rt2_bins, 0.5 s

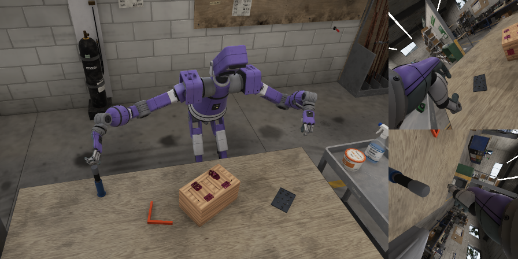R 405 -828 313, 33 -86 -39, 89 42 -17, 0, tips 64 96 80, 23 81 105, 5 84 111, -13 78 106. L 490 371 296, 31 -14 -94, -85 40 -34, 30, tips 16 -16 107, 16 -78 108, 6 -44 74, -10 -40 66. Base. Camera 1539 -609 1386, -73 23 -64, 27 96 3

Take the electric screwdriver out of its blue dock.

0 120 124 125 129 129 124 255 128 128 128 128 128 128 128 128 128 128 128 128 128 128 128 128 128 128 176 128 128 128 128 128 128 128 128 128 128 128 128 128 128 128
